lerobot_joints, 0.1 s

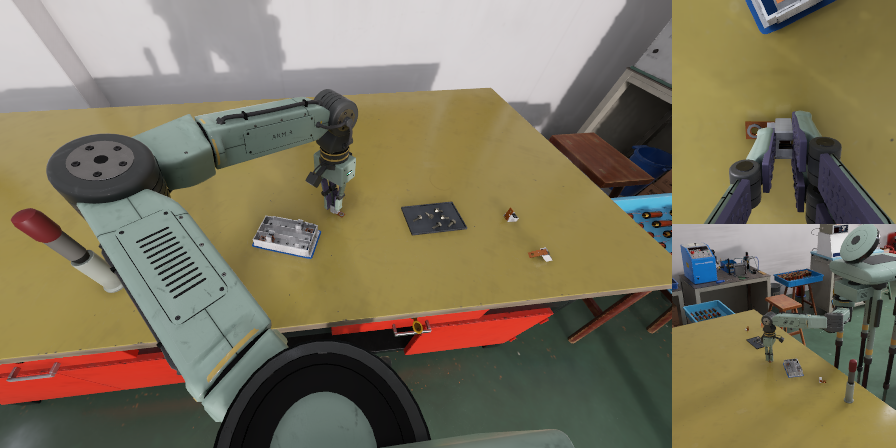R joints -46 105 94 105 -103 -82 -12, 716 -59 39, 0 0 -100, 71 70 0, 11. Torso joints 578. Base. Camera 232 -8 542, 63 -7 -77, -11 -99 0
{"j1.pos": -45.6, "j2.pos": 104.7, "j3.pos": 94.3, "j4.pos": 104.6, "j5.pos": -103.2, "j6.pos": -82.5, "j7.pos": -12.1, "grip.pos": 10, "t1.pos": 577.5, "forward.pos": 0.0, "left.pos": 0.0, "turn_left.pos": 0.0}

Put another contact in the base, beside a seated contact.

{"j1.pos": -46.1, "j2.pos": 105.9, "j3.pos": 92.5, "j4.pos": 104.3, "j5.pos": -105.0, "j6.pos": -83.8, "j7.pos": -11.8, "grip.pos": 0, "t1.pos": 577.3, "forward.pos": 0.0, "left.pos": 0.2, "turn_left.pos": 0.0}
